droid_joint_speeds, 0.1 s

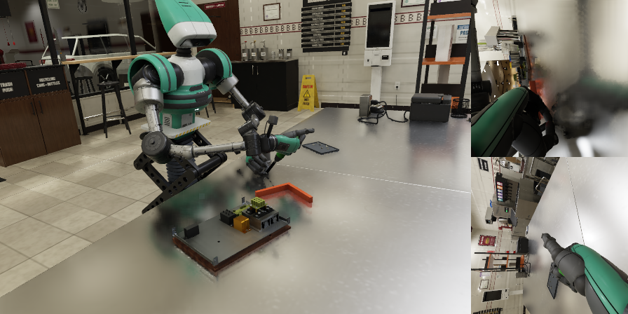R joints 40 31 -31 83 114 -49 47, 581 -43 166, -18 96 20, 83 26 -50, 0, tips 66 95 80, 22 46 77, 5 44 76, -11 41 75, -29 45 75. L joints 42 21 -68 103 9 -44 -27, 493 -105 3, 75 0 -66, 0 100 0, 0, tips 18 -38 106, 19 -51 108, 7 -44 65, -10 -41 58, -21 -41 53. Torso joints 209. Base. Camera 1033 -1159 484, -51 80 -32, 85 52 -6

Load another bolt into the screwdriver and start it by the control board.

[0.00, 0.00, 0.00, 0.00, 0.00, 0.00, 0.00, 1.00, 0.000, 0.000, 0.000, 0.000, 0.000, 0.000, 0.000, 0.000, 0.000, 0.000, 0.000, 0.000, 0.000, 0.000, 0.000, 0.00, 0.00, 0.00, 0.00, 0.00, 0.00, 0.00, 1.00, 0.000, 0.000, 0.000, 0.000, 0.000, 0.000, 0.000, 0.000, 0.000, 0.000, 0.000, 0.000, 0.000, 0.000, 0.000, 0.000, 0.000, 0.000, 0.00]
